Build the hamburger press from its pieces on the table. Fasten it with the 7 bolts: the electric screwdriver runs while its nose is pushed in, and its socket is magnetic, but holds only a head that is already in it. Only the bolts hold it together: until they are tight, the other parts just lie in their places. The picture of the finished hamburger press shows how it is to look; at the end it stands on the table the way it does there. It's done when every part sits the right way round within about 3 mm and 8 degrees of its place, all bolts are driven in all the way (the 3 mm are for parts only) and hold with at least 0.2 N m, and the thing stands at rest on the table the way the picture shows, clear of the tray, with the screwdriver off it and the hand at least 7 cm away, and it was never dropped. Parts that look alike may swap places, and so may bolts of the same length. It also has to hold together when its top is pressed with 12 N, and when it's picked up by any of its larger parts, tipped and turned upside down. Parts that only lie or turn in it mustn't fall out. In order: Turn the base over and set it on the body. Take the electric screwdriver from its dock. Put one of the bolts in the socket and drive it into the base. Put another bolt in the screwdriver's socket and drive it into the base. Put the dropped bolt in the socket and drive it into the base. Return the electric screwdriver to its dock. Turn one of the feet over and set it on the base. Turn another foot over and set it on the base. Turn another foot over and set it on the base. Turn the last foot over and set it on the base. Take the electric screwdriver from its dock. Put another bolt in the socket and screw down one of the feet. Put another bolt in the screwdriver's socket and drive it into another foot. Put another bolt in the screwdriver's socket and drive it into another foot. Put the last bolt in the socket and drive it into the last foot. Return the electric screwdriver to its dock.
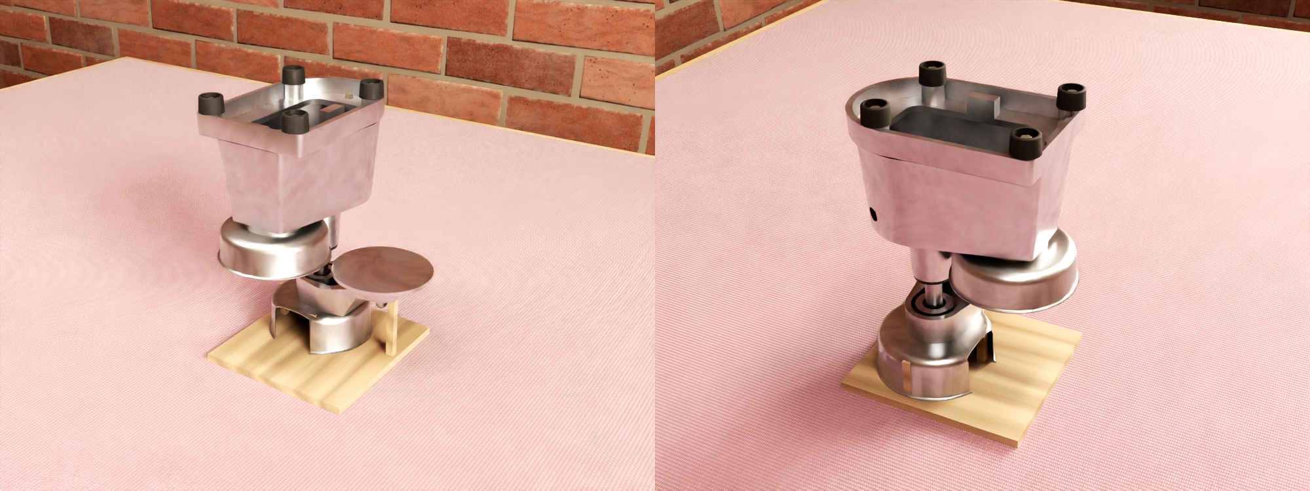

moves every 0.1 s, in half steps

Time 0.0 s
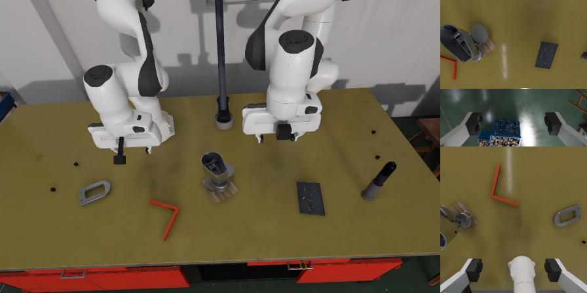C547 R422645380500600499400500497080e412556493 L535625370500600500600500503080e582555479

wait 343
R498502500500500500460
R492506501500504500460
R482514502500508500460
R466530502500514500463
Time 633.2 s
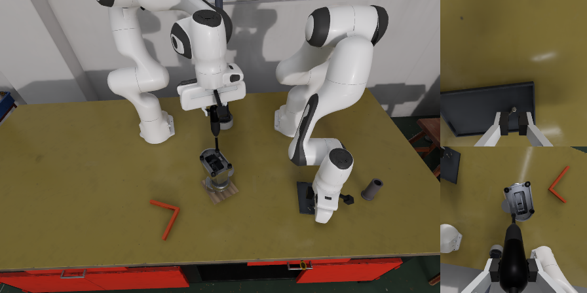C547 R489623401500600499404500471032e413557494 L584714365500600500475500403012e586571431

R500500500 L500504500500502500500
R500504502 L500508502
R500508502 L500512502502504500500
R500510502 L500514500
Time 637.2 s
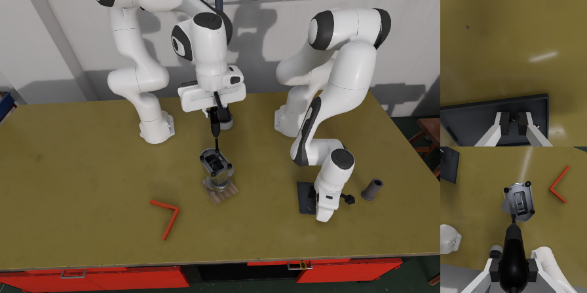C547 R489625401500600499404499471032e413557494 L588717368500600500472500404011e588573429

L496486500500506500500
L492482501500514500500
R500508500 L485484506500526500500
L479490510500534500500
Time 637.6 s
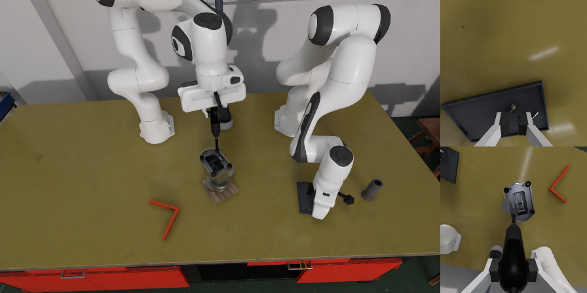C547 R489625401500600499404499471032e413556494 L585714368500600500459500409011e588571432

L483496508500530500500
R500508502 L489498505500518500500
L496498502500508502500
hold
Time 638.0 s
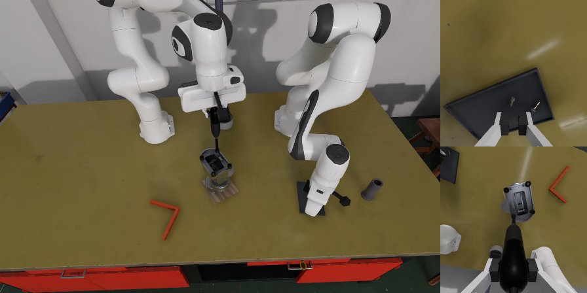C547 R489625401500600499404499471032e413557494 L583714369500600500448500414011e588570433

L500500500
hold
hold
hold
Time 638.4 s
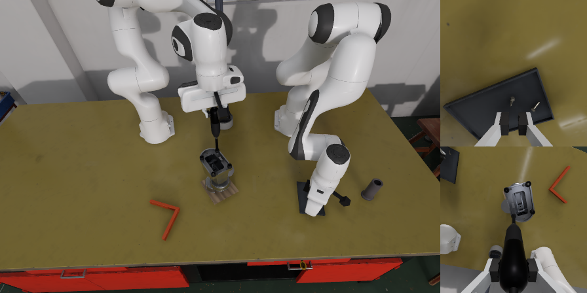C547 R489625401500600499404499471032e413557494 L583714369499600500449500414011e589570433

hold
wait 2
R500508500
hold
hold
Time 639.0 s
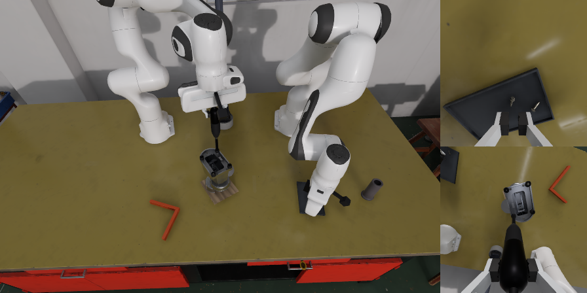C547 R489625401500600499404499471032e413556493 L583714369499600500449500414011e589570433

hold
hold
hold
hold
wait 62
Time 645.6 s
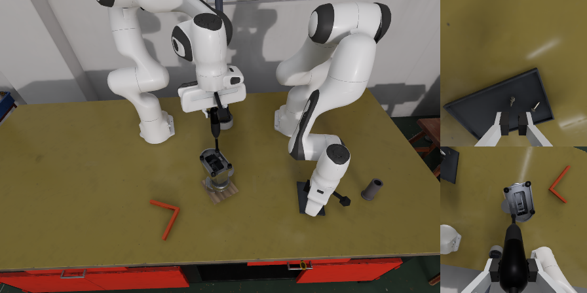C547 R489625401500600499404499471032e413556493 L583714369499600500449500414011e589570433

hold
hold
hold
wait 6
L500500500500502500503
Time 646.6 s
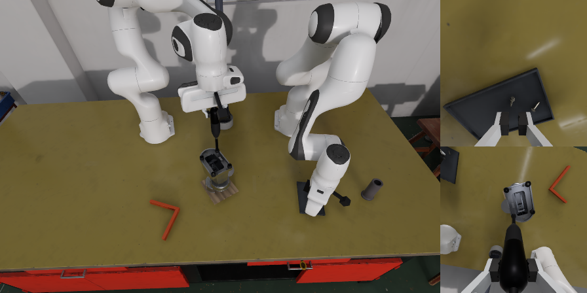C547 R489625401500600499404499471032e413556493 L583714369499600500449500414011e589570433

R500506500 L500502502500506500500
R500504500 L502506502500512500496
R500500502 L502510504500520500500
R500496502 L501512506500526500500
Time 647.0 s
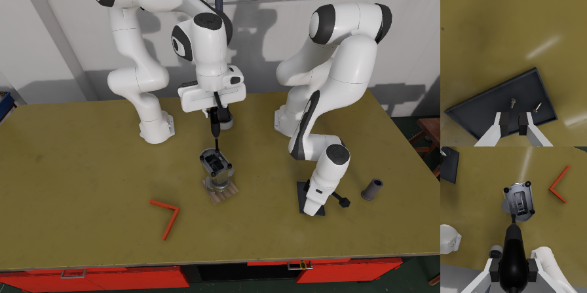C547 R489625401500600499404499471032e413556494 L583715370499600500442500419010e589571432

R500492502 L499514506500522500500
R500486500 L500516504500514500500
R498476500 L500512500
R498470500 L500508500500502500500
